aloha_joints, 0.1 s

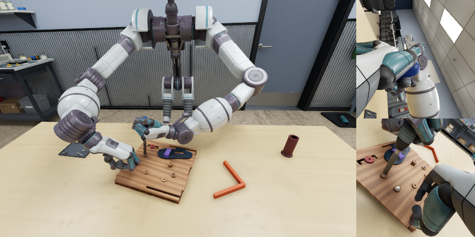R joints 80 30 -56 66 91 -75 -68, 818 -134 52, 1 -1 -100, -1 100 -1, 1, tips 24 42 133, 27 74 135, 9 54 93. L joints 81 32 -94 89 61 45 110, 695 -120 227, -21 -84 50, -97 25 1, 0, tips 86 -117 98, 31 -43 89, 7 -42 74. Torso joints 468. Base. Camera 1233 127 550, -85 -9 -52, -8 100 -3
[1.416, 0.556, -1.647, 1.546, 1.059, 0.779, 1.916, 0.00, 0.086, -0.117, 0.098, 0.031, -0.043, 0.089, 0.007, -0.042, 0.074, 1.405, 0.520, -0.981, 1.153, 1.587, -1.306, -1.178, 0.01, 0.024, 0.042, 0.133, 0.027, 0.074, 0.135, 0.009, 0.054, 0.093, 0.468, 0.000, 0.000, 0.000]

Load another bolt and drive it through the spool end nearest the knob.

[1.421, 0.557, -1.648, 1.557, 1.058, 0.750, 1.895, 0.00, 0.084, -0.118, 0.098, 0.031, -0.043, 0.082, 0.008, -0.045, 0.070, 1.405, 0.520, -0.981, 1.153, 1.587, -1.306, -1.178, 0.01, 0.024, 0.042, 0.133, 0.027, 0.074, 0.135, 0.009, 0.054, 0.093, 0.468, 0.000, 0.000, 0.000]
